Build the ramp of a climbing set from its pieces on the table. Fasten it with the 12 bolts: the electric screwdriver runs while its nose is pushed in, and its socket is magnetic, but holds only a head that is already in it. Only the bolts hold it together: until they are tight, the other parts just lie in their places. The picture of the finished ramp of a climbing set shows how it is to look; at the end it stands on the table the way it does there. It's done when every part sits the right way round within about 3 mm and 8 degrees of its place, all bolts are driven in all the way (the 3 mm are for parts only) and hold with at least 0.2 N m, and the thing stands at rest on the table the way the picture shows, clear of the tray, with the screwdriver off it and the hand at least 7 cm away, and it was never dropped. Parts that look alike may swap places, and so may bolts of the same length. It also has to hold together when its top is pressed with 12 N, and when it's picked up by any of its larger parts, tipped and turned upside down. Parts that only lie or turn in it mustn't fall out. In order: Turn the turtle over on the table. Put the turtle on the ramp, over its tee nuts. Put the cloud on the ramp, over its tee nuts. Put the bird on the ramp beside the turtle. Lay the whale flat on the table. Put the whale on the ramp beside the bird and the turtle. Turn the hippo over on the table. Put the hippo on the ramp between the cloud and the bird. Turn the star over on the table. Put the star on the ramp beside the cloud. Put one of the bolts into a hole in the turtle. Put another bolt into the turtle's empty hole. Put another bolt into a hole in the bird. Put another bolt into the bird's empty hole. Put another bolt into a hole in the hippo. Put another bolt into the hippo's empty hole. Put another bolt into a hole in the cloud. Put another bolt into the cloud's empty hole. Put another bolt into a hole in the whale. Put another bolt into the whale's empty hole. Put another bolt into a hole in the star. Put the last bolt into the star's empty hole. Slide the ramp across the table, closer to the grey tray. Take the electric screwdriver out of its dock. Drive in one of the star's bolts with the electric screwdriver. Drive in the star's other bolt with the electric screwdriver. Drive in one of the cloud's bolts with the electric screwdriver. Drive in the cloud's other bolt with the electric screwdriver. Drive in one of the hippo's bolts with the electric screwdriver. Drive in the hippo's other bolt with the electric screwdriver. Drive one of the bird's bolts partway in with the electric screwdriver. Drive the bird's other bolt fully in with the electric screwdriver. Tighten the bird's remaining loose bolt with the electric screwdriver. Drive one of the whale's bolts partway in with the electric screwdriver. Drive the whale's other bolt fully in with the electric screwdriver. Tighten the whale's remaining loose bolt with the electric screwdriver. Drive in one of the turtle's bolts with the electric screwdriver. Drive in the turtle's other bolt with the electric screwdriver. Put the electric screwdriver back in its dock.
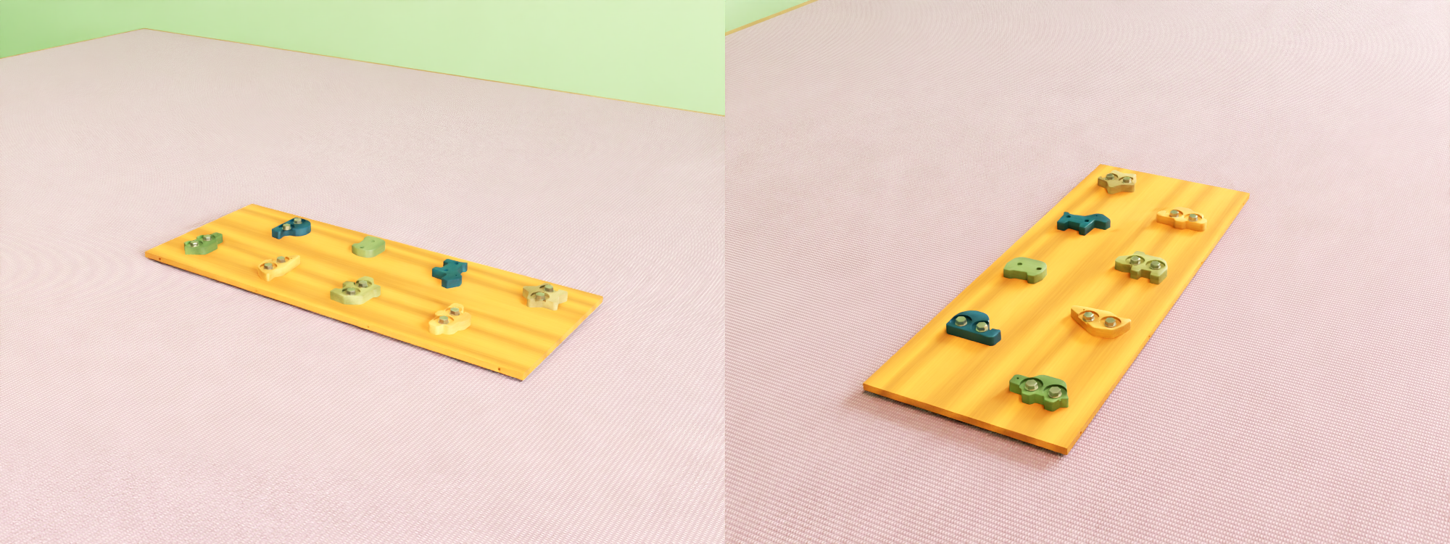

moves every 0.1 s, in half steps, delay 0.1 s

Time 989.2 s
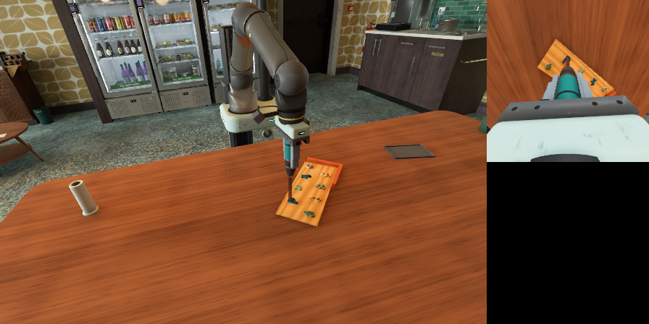C532 R527595395503600501472500596033e503507477

R500520500
R500522500
R500524500
R500526500
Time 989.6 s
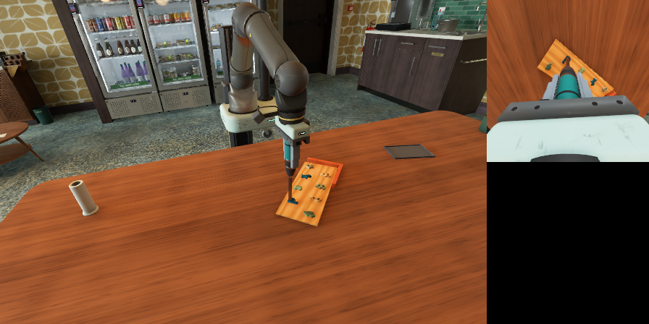C532 R527595395503600501472500596033e503507477

hold
hold
hold
hold
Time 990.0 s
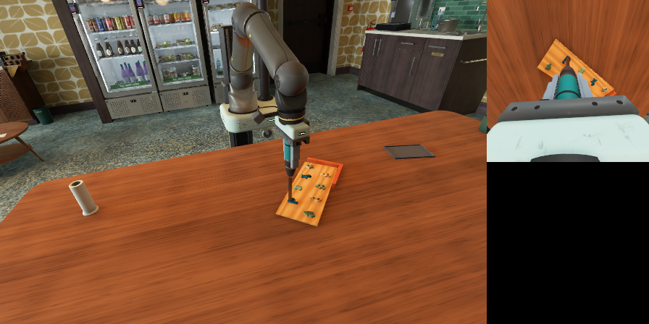C532 R527595395503600501472500596033e503507477

hold
hold
hold
hold
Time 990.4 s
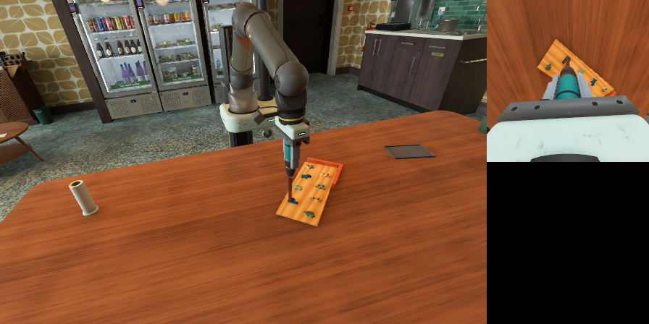C532 R527595395503600501472500596033e503507477

hold
hold
hold
hold
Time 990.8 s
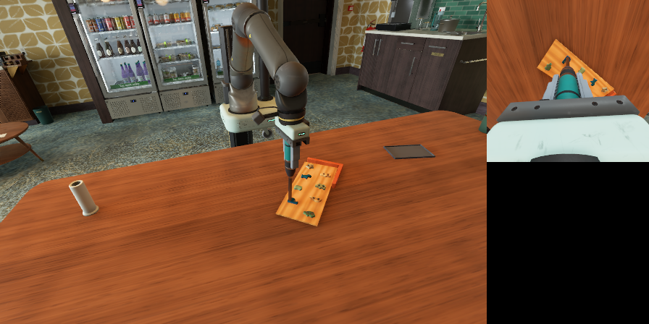C532 R527595395503600501472500596033e503507476

hold
hold
hold
hold
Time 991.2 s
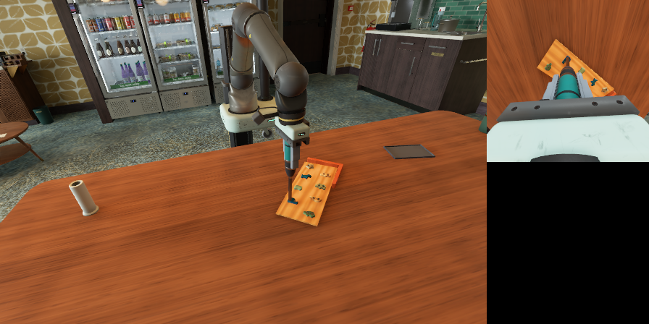C532 R527595395503600501472500596033e503507476

hold
hold
hold
hold
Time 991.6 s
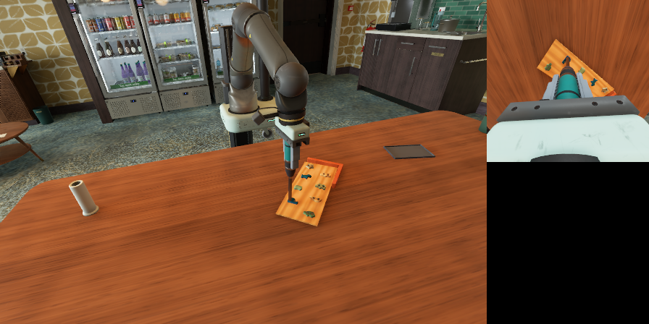C532 R527596395503600501472500596033e503507476

hold
hold
hold
hold
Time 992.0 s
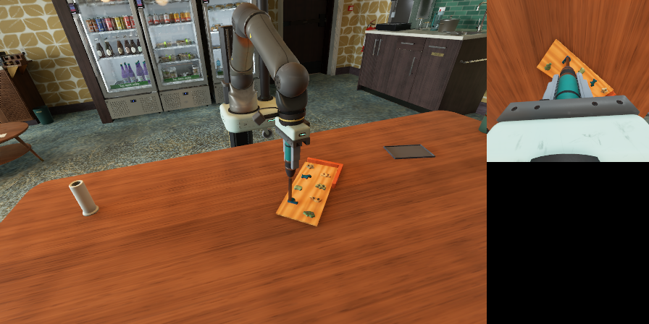C532 R527596395503600501471500596033e503507476

hold
hold
hold
hold
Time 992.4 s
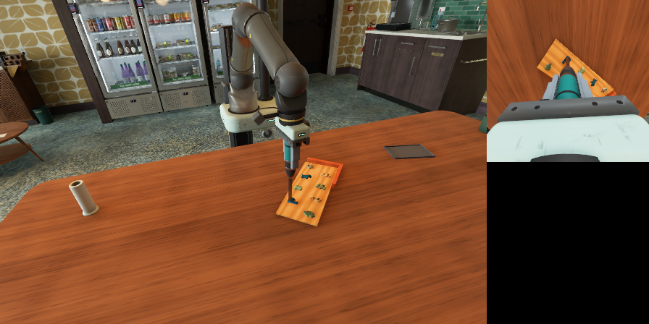C532 R527596395503600501472500596033e503507476

hold
hold
hold
hold
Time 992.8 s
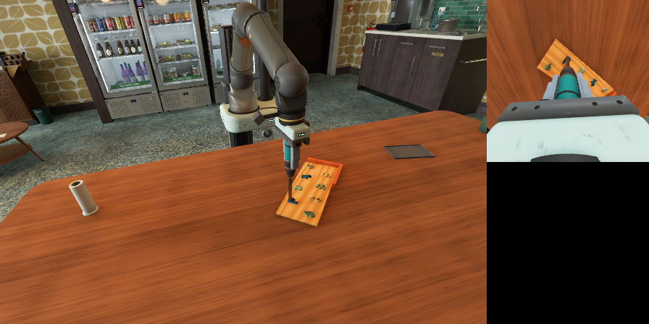C532 R527596395503600501472500596033e503507476

hold
hold
hold
hold
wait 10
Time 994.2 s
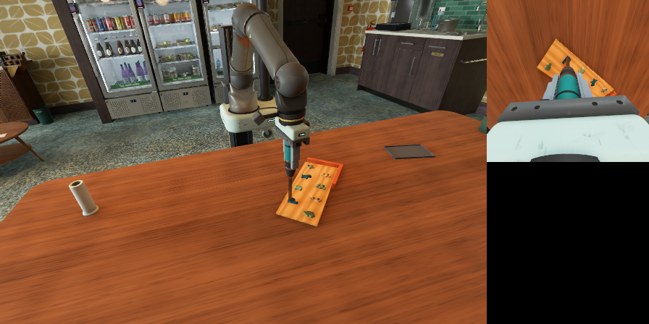C532 R527596395503600501472500596033e503507476

hold
hold
hold
hold
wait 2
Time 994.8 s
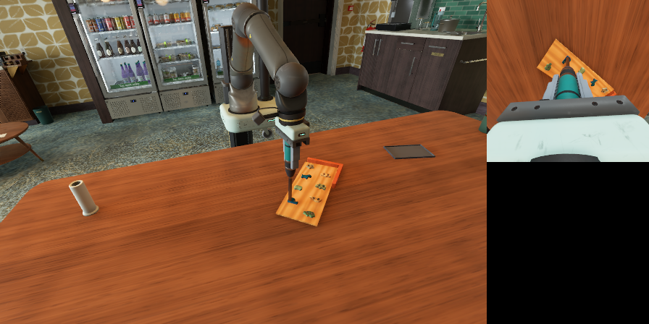C532 R527596395503600501472500596033e503507476

hold
hold
hold
hold
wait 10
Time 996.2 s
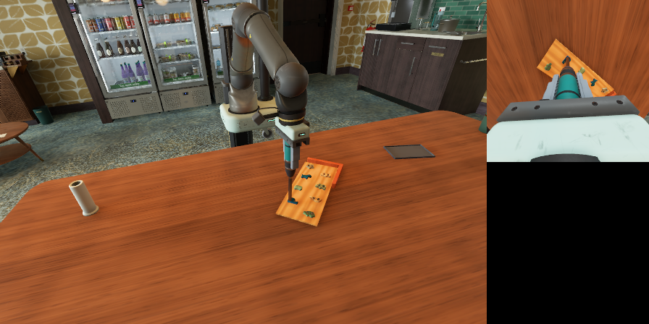C532 R527596395503600501472500596033e503507476

hold
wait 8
R500518500
R500512500
R501506502
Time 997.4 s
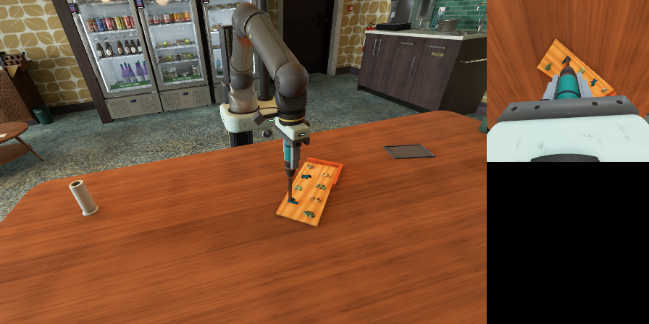C532 R527596395503600501472500596033e503507476

R502500503
R505498509497500502500
R509502516490500506500
R514502524483502510500
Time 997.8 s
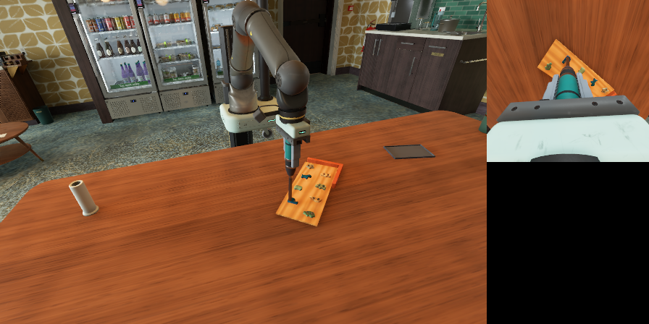C532 R528595396501600498472502596033e503506478

R518504531478502513500
R520508535474500515500
R519510537474500515500
R517510537475498512500
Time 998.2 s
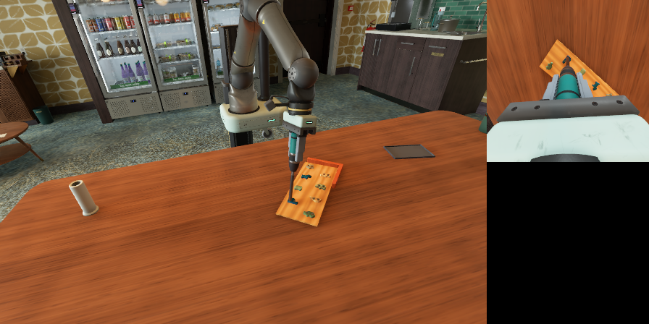C532 R532596402490597478472519594033e510496489

R516510532478498510500
R515502526484502509500
R512488516
R505480504499516491500
